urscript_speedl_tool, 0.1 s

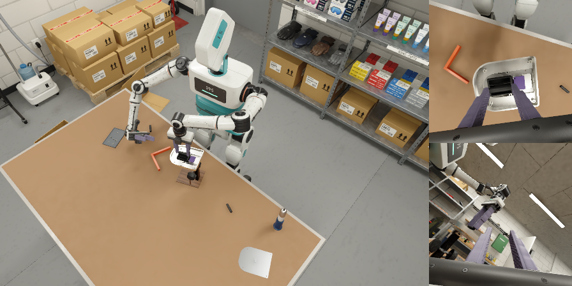R -373 1395 1113, 59 -54 -59, -80 -45 -39, 42. L -170 1378 1009, 0 100 0, 95 0 -32, 53. Base. Camera 1615, 0 79 61, 100 0 0

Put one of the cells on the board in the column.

speedl(in_tool([0.000, 0.000, 0.000, 0.00, 0.00, 0.00]), a=5) # right
rq_move(171) # right
speedl(in_tool([0.000, 0.000, 0.000, 0.00, 0.00, 0.00]), a=5) # left
rq_move(169) # left
set_base([0.000, 0.000, 0.00])
